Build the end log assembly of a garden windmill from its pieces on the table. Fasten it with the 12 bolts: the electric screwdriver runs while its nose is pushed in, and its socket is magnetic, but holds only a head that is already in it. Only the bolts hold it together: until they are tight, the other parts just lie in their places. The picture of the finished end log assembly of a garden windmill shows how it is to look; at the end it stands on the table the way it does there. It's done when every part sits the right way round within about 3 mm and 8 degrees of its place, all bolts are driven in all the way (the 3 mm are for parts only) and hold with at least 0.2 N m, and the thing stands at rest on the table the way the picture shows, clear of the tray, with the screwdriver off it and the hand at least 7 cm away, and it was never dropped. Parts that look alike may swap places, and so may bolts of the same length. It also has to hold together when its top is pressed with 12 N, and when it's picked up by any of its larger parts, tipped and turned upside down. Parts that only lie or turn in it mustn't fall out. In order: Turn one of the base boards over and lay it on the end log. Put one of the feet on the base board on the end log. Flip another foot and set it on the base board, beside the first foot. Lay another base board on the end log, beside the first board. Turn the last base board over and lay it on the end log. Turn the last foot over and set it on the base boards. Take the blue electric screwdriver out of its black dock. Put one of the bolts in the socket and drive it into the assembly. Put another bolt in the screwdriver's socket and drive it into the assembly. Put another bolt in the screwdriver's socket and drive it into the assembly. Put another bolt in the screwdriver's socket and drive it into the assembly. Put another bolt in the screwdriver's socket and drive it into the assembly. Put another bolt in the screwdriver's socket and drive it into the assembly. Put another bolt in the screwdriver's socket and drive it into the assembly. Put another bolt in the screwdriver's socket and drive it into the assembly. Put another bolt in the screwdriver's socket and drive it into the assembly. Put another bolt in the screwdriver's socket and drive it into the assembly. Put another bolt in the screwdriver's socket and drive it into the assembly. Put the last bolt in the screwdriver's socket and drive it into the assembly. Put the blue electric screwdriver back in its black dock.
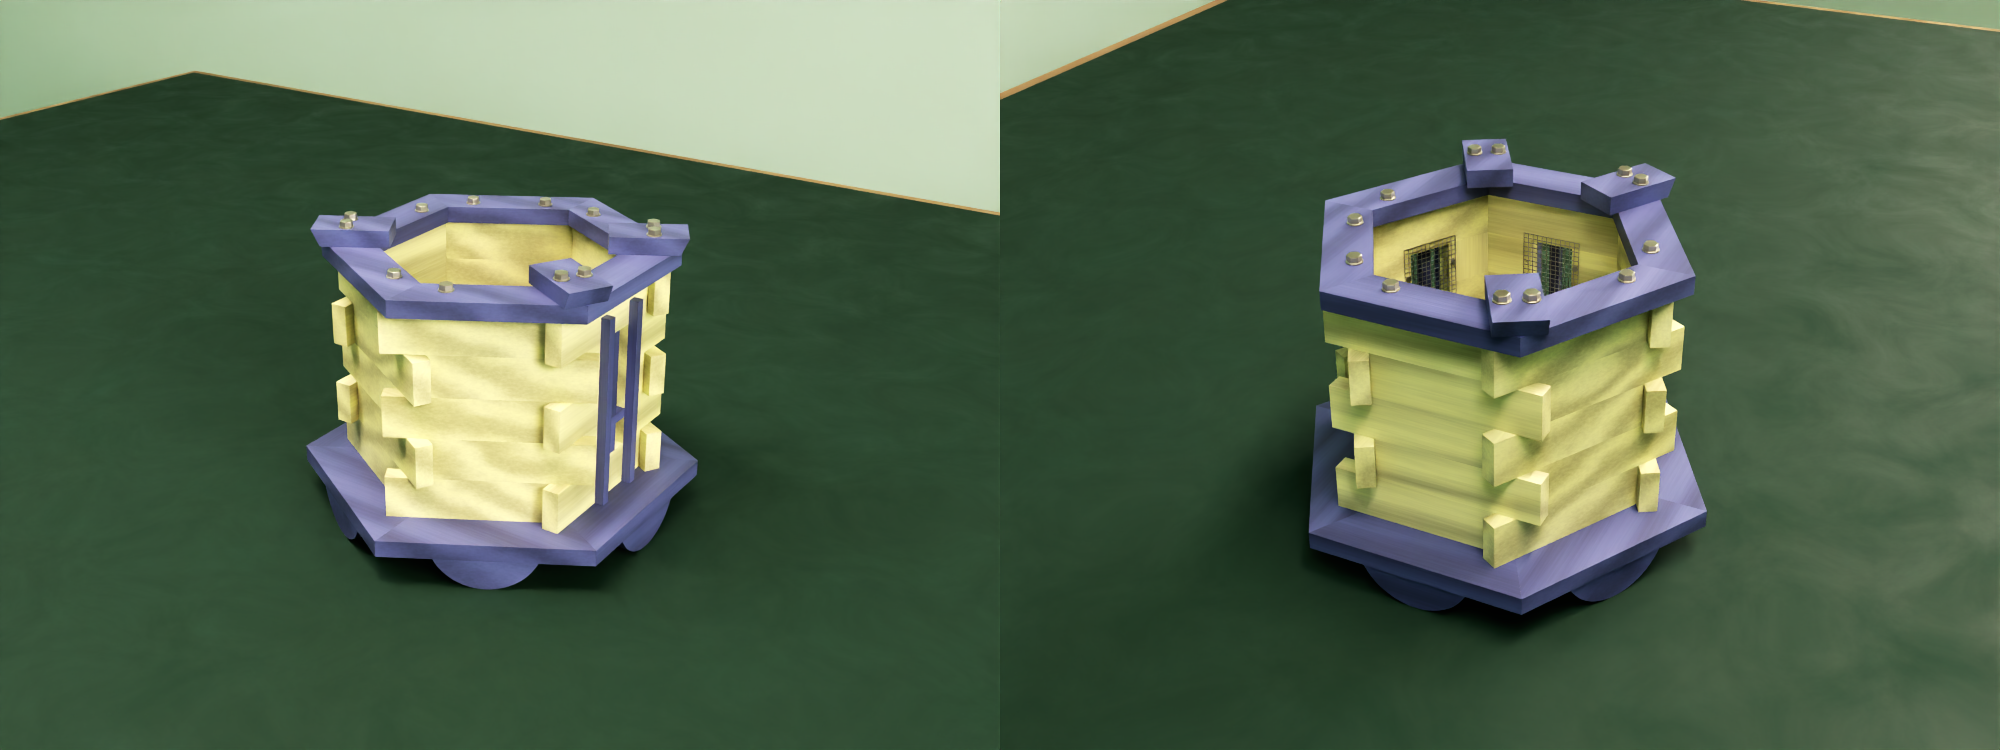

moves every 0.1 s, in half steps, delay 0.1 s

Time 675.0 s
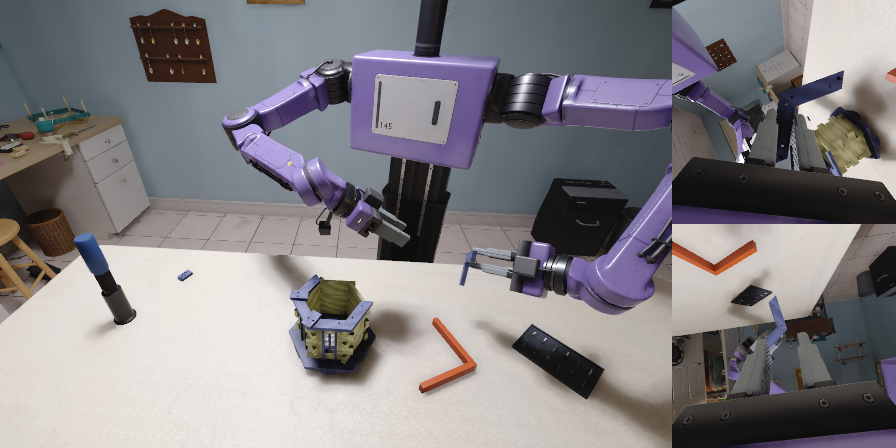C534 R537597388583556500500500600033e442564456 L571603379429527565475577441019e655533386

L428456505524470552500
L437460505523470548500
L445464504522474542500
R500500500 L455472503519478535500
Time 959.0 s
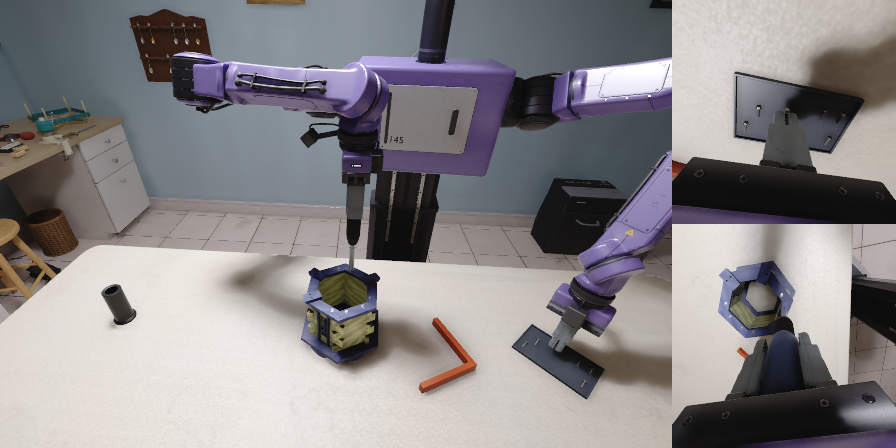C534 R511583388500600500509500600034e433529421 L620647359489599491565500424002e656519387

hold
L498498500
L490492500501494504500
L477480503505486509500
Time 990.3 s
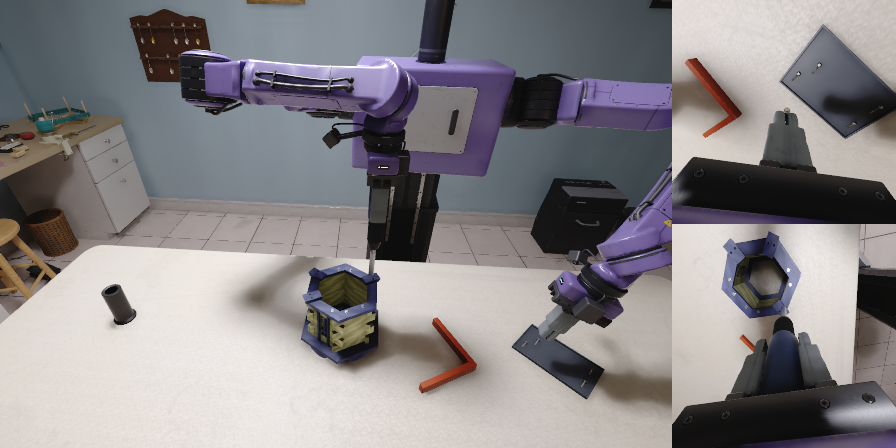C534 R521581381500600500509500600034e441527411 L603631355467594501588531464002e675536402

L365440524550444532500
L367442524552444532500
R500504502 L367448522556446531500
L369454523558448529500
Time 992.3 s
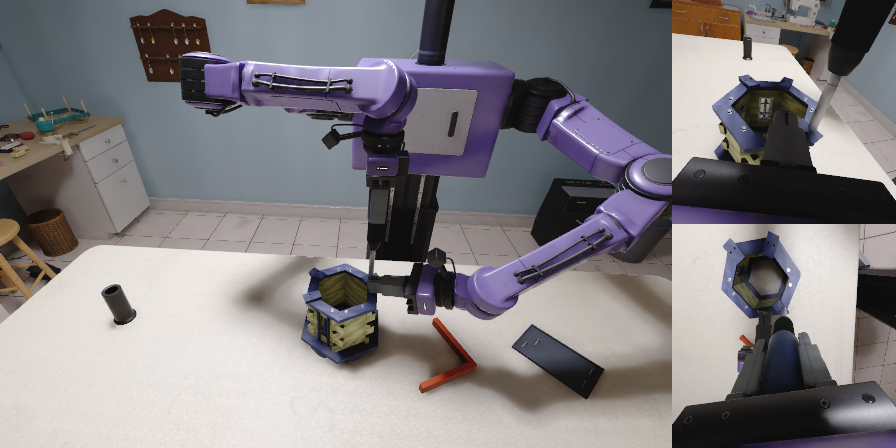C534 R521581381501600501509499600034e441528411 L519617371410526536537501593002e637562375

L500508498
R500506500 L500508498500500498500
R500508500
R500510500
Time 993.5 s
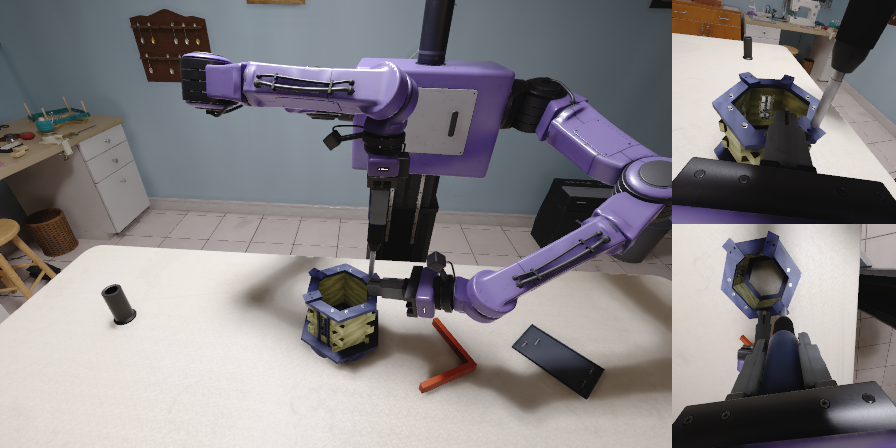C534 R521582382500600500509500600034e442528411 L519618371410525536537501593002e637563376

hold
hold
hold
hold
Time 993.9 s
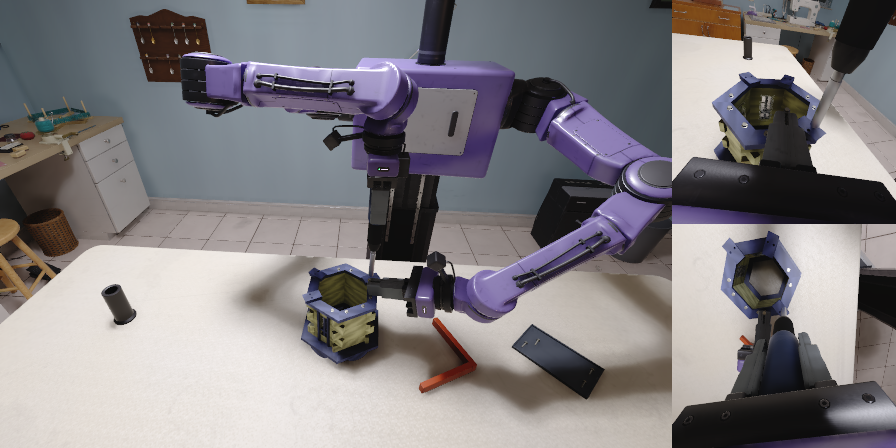C534 R521582382500600500509500600034e442528411 L519618371410525536537501593002e637563376

hold
hold
hold
hold
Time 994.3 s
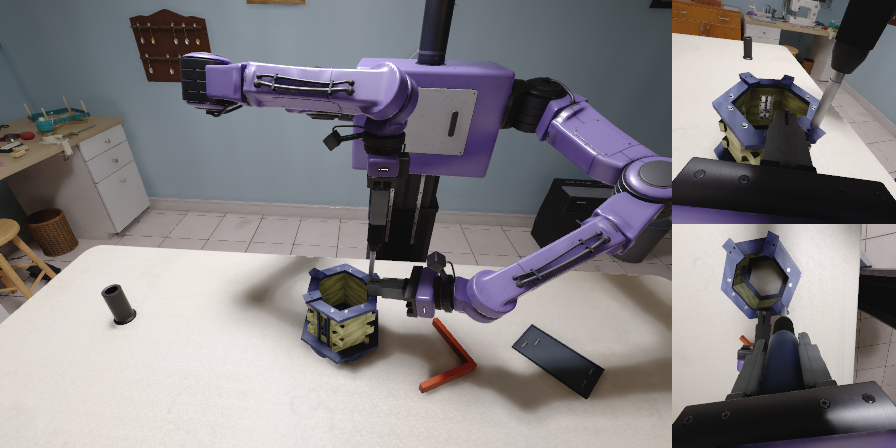C534 R521582382500600500509500600034e442528411 L519618371410525536537501593002e637563376

hold
hold
hold
hold
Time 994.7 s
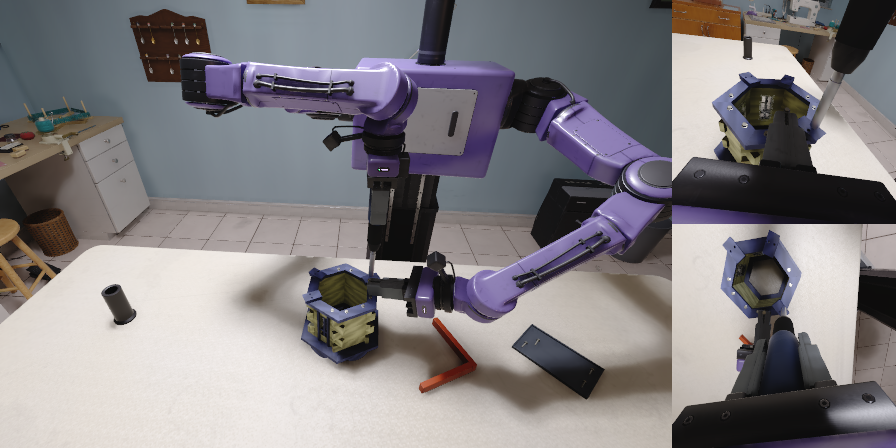C534 R521582382500600500508500600034e441528411 L519618371410525536537501593002e637563376

hold
hold
hold
hold
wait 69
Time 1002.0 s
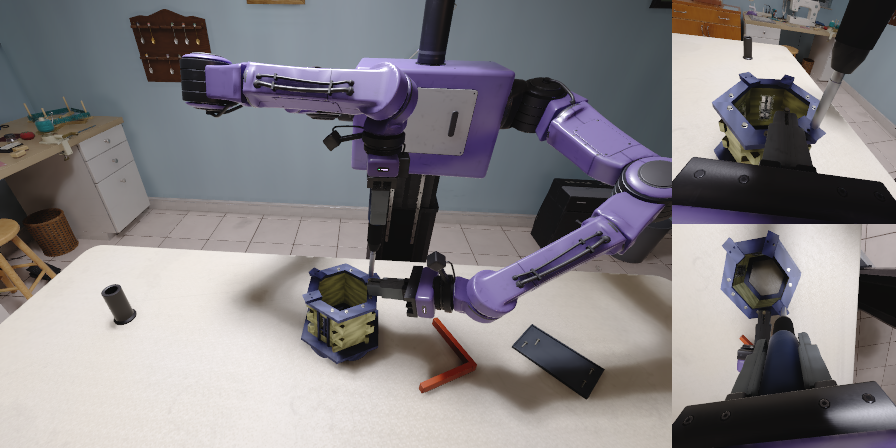C534 R521582382500600500509500600034e441528411 L519618371410525536537501593002e637563376

hold
hold
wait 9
R500502498
R500494498
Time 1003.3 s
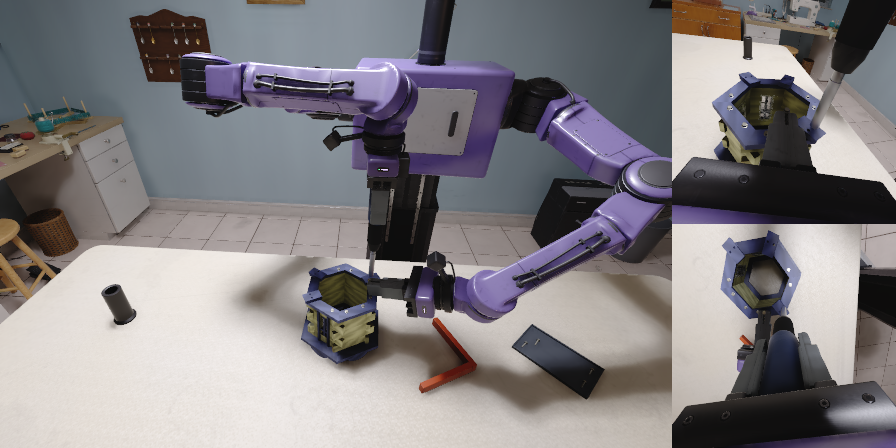C534 R521582382500600500509500600034e441528411 L519618371410525536537501593002e637563376

R498480498
R498468500 L500506498
R496452501 L500504498
R497446504 L502498498
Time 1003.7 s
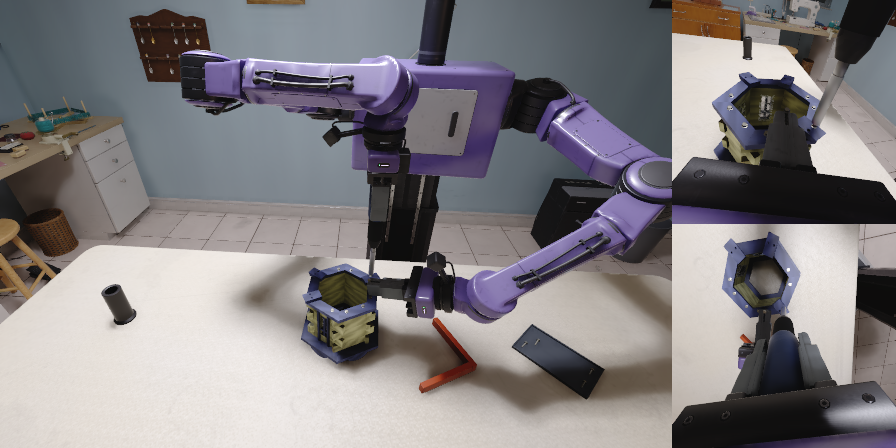C534 R521579381501600500508500600034e442527411 L519618371410525536538500593002e637563376

R498452502 L504486499
R502462498 L511474496500500500500
R509470493 L528464492502502502500
R522474487 L544464489503502507500
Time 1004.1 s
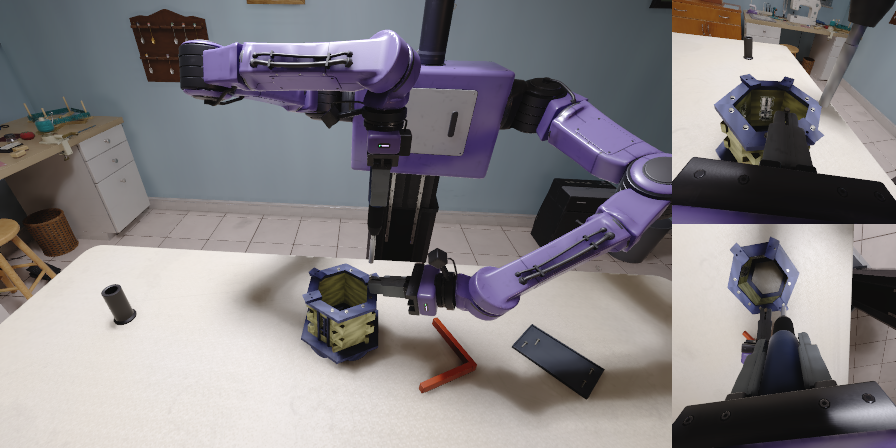C534 R521572382501600500509500600034e442523412 L520615370410526536537500593002e638561375

R538474473 L565480486503504509500
R557476460 L575500485504504511500
R568486450 L575524485505504509500
R571500448500500500500 L562536489503504507500
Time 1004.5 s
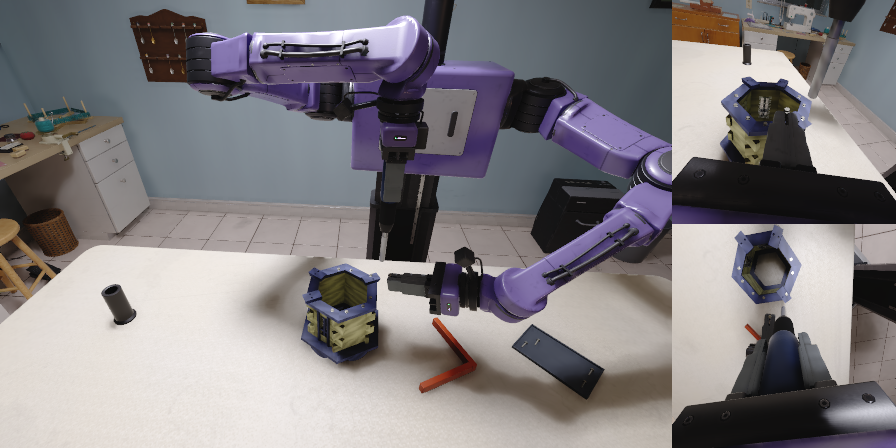C534 R527568377500600501509499600034e447521409 L530612368410522538539500592002e645559378

R562518455 L543536494501504504500
R550528465 L525526498
R534528475 L510516500
R521520483
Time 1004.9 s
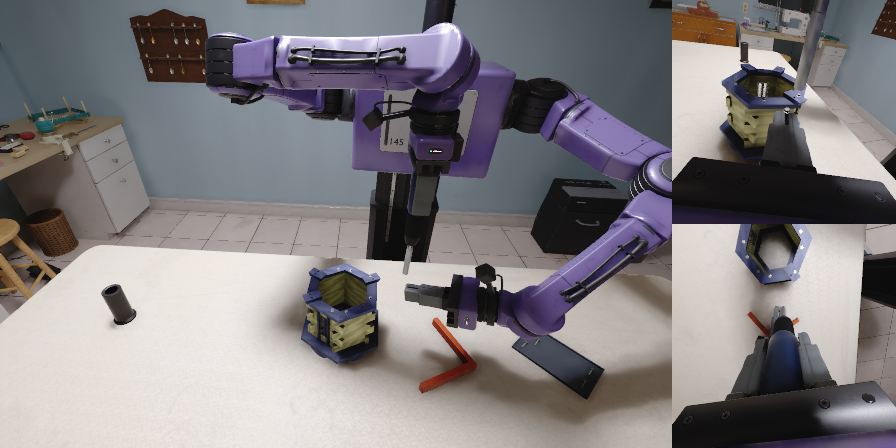C534 R537570370500600501509499600034e458520401 L538618367410519540540501591002e648562380

R511510492
hold
hold
hold
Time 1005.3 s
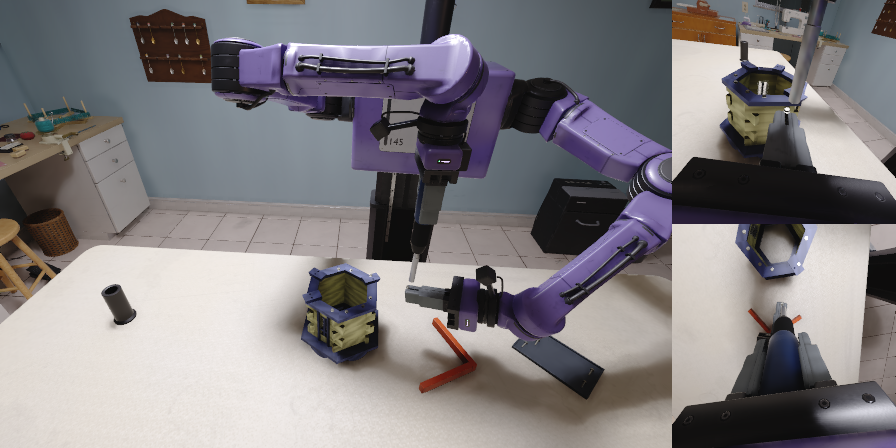C534 R539572368500600501509499600034e461521399 L538618367410519540541501591002e648563380

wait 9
R498500500
R494504499
R492510499
R492516499
R494518499
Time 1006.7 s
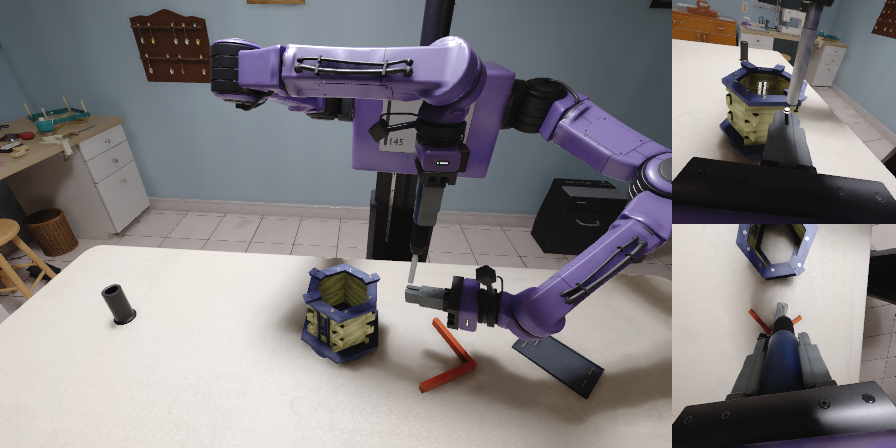C534 R539573368501600501509499600034e460522399 L538618367410519540541500591002e648563380

R498518500 L500498502
R500516502
R502514502
R500516502 L500496500503500505500
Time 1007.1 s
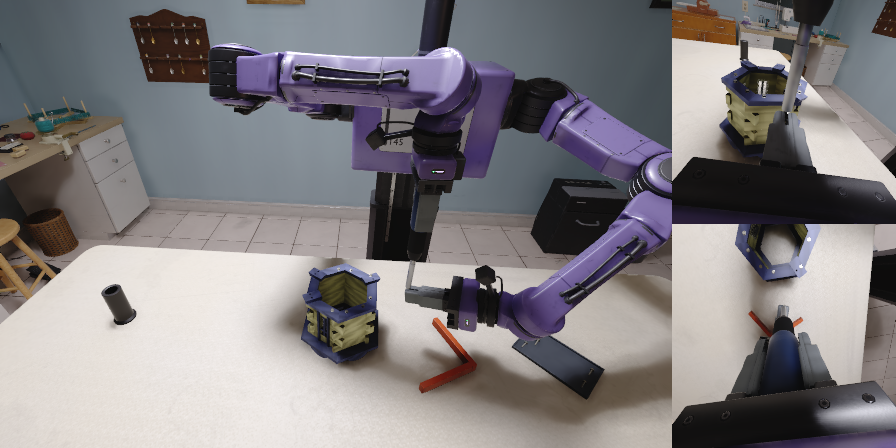C534 R538576368501600501509499600034e459523399 L538619367410519540540500591002e648562380

R500514502 L498494500504500511500
L496496501507500517500
L496494501509500522500
R500500500 L496494501509500520500
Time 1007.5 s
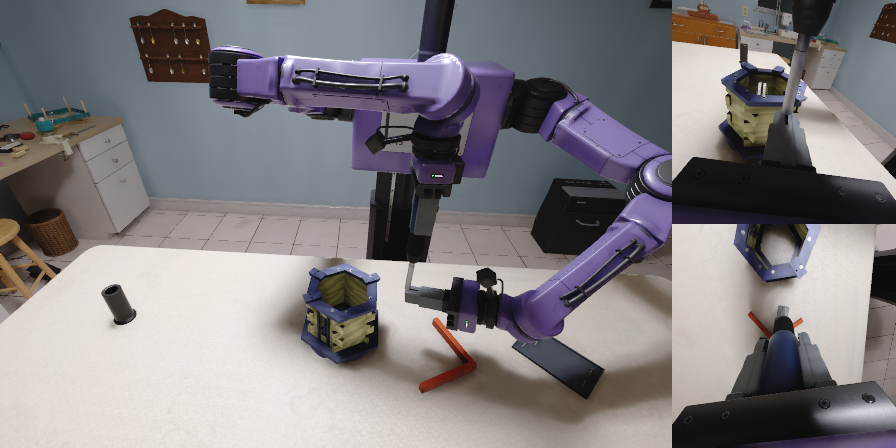C534 R538578368500600501509499600034e459524399 L538619367410515540541500591002e648564381

R500496502 L498494502506498515500
R500494502 L498496502503500509505
hold
hold
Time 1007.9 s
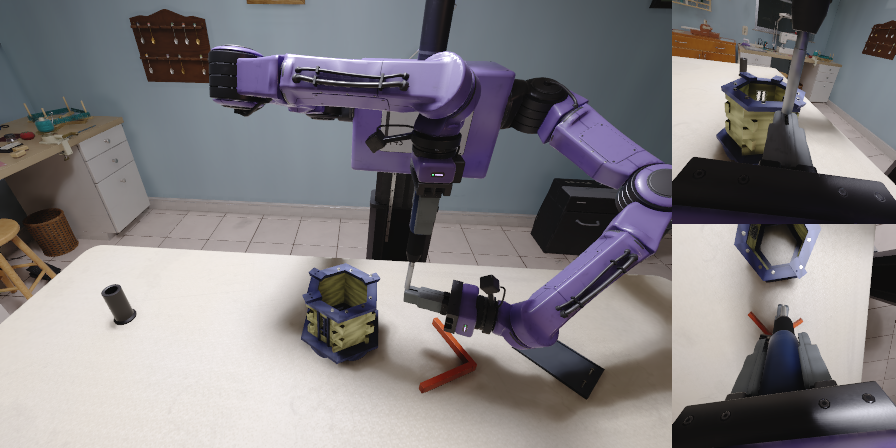C534 R538577368500600501509499600034e459524399 L537618367409506540540500592002e647568382

hold
hold
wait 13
L500498500500498500515
R500498500 L500498500500498500509
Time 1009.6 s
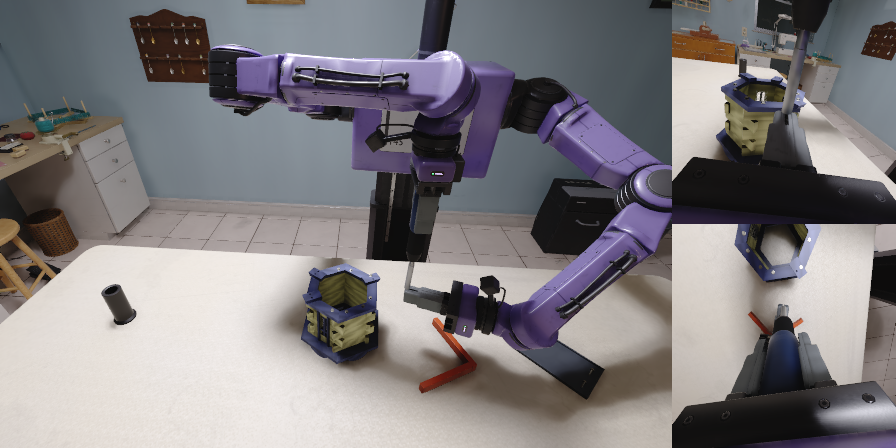C534 R538577368500600501509499600034e459524399 L537618367409506541541500591002e646569381

R500496500
R500492500
R500488502 L504502501
R500482502 L510502498
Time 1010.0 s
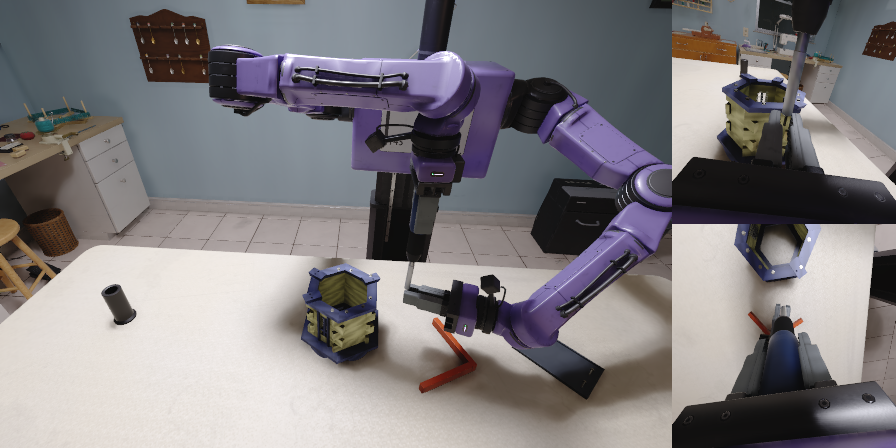C534 R538577368501600501509499600034e459524399 L537618367408506540540500592011e647569382

R497476506 L523502493496500499500e513500508
R488468510 L540504490488502498500
R477468519 L554510488475502494500
R461474529 L566522490457502489500
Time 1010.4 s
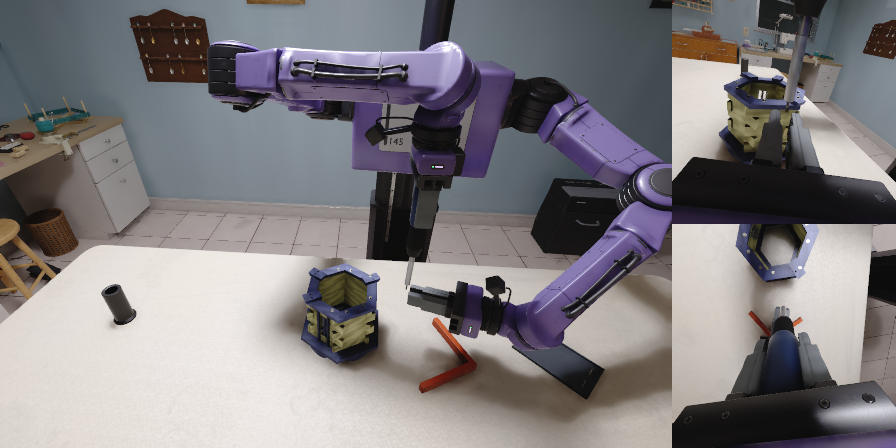C534 R537574368501600501508499600034e459522400 L540618366408507540540502592011e648568383

R448484537 L570532490439504487500
R438496545 L574538495428510483500
R440506548 L576540495420514480500e553460526
R452514539 L578540496418518477500
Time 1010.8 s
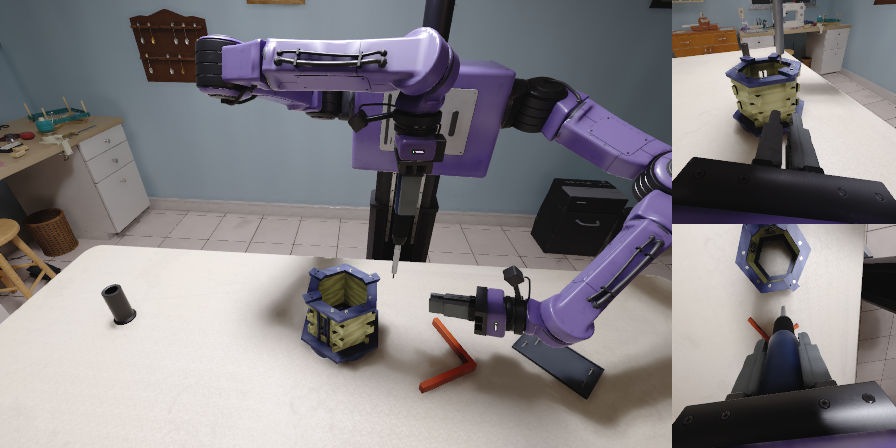C534 R530571373501600500509500600034e451521405 L551623364410524537543526587011e656563386

R466516527 L580540496420522478500
R484516514 L581538498423528476500
R493512507 L583538498425532474497
R500508502 L583536500426536470505
